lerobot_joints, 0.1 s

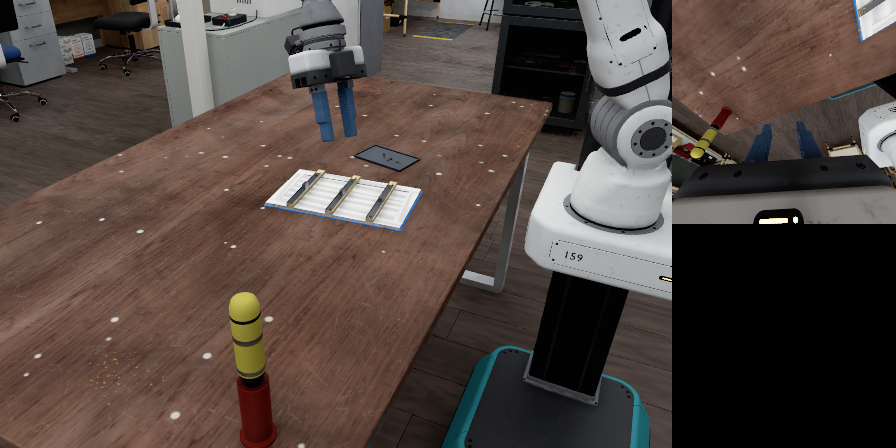R joints 63 21 95 18 75 41, 342 -406 288, 20 29 -94, -92 38 -8, 35. Torso joints 463. Base. Camera 1069 -32 603, -76 -40 -51, -46 89 0
{"j1.pos": 63.1, "j2.pos": 21.5, "j3.pos": 95.5, "j4.pos": 18.3, "j5.pos": 74.6, "j6.pos": 41.5, "grip.pos": 32, "t1.pos": 462.6, "forward.pos": 0.0, "left.pos": 0.0, "turn_left.pos": 0.0}

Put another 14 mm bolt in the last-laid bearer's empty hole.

{"j1.pos": 71.1, "j2.pos": 20.7, "j3.pos": 99.2, "j4.pos": 22.0, "j5.pos": 74.4, "j6.pos": 40.6, "grip.pos": 30, "t1.pos": 462.6, "forward.pos": 0.0, "left.pos": 0.0, "turn_left.pos": 0.0}
